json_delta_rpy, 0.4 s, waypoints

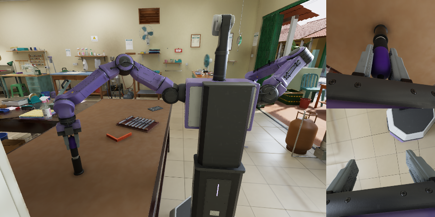R 373 -329 224, -43 0 -90, 0 100 0, 94. L -175 708 161, 0 0 -100, 55 -83 0, 31. Base. Camera -794 198 581, 94 10 -33, 11 -99 0

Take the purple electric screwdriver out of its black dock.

{"right": {"position": {"x": 0.3, "y": -0.4, "z": -0.4}}, "left": {"position": {"x": 0.2, "y": 0.7, "z": 42.4}, "grip": 0.00}}
